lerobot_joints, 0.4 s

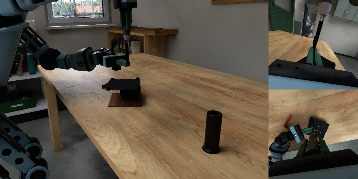R joints 128 46 -89 101 -79 99 56, 496 -237 310, 1 0 -100, 0 -100 0, 35. L joints 57 -8 -43 69 -83 42 -77, 497 -228 154, 8 -100 -1, -100 -8 0, 3. Torso joints 430. Base. Camera 51 -1098 356, 46 83 -31, 87 -49 -2
{"right_j1.pos": 127.7, "right_j2.pos": 46.2, "right_j3.pos": -88.8, "right_j4.pos": 101.4, "right_j5.pos": -79.0, "right_j6.pos": 98.8, "right_j7.pos": 56.0, "right_grip.pos": 31, "left_j1.pos": 56.6, "left_j2.pos": -8.0, "left_j3.pos": -43.2, "left_j4.pos": 69.3, "left_j5.pos": -83.5, "left_j6.pos": 42.2, "left_j7.pos": -77.0, "left_grip.pos": 2, "t1.pos": 430.0, "forward.pos": 0.0, "left.pos": 0.0, "turn_left.pos": 0.0}

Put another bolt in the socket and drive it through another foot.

{"right_j1.pos": 127.6, "right_j2.pos": 46.3, "right_j3.pos": -88.8, "right_j4.pos": 101.4, "right_j5.pos": -78.9, "right_j6.pos": 98.6, "right_j7.pos": 56.0, "right_grip.pos": 0, "left_j1.pos": 56.4, "left_j2.pos": -8.2, "left_j3.pos": -42.9, "left_j4.pos": 68.9, "left_j5.pos": -83.1, "left_j6.pos": 42.4, "left_j7.pos": -77.7, "left_grip.pos": 16, "t1.pos": 430.1, "forward.pos": -0.2, "left.pos": 0.0, "turn_left.pos": 0.0}
